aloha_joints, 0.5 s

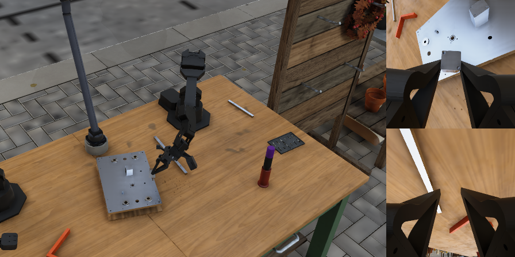R joints -28 9 114 15 61 -99, 389 -589 815, 7 23 -97, -90 44 4, 32. L joints 41 19 97 48 50 49, 356 55 866, -11 -66 -74, -61 63 -48, 26. Camera 1455 -764 2194, -58 52 -63, 63 77 7
[0.722, 0.338, 1.696, 0.846, 0.865, 0.849, 0.39, -0.482, 0.149, 1.994, 0.269, 1.057, -1.732, 0.49]

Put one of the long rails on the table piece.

[0.797, 0.403, 1.562, 0.788, 0.940, 1.308, 0.24, -0.589, 0.263, 1.842, 0.290, 1.101, -1.903, 0.49]
